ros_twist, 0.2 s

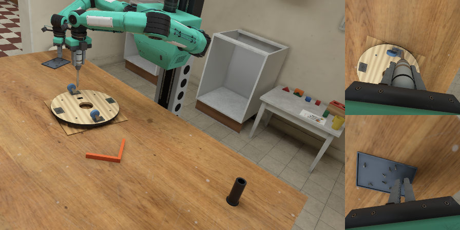R 416 -503 38, 0 1 -100, -70 -72 0, 9. L 574 -77 190, 0 -1 -100, -100 0 0, 35. Base. Camera 1305 999 752, -71 -47 -52, -63 75 19

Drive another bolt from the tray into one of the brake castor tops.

right_twist: {linear: {x: 0.000, y: 0.000, z: 0.000}, angular: {x: 0.00, y: 0.00, z: 0.00}}
right_gripper: {position: 0.010}
left_twist: {linear: {x: 0.000, y: 0.000, z: 0.000}, angular: {x: 0.00, y: 0.00, z: 0.00}}
left_gripper: {position: 0.000}
cmd_vel: {linear: {x: 0.000, y: 0.000}, angular: {z: 0.00}}
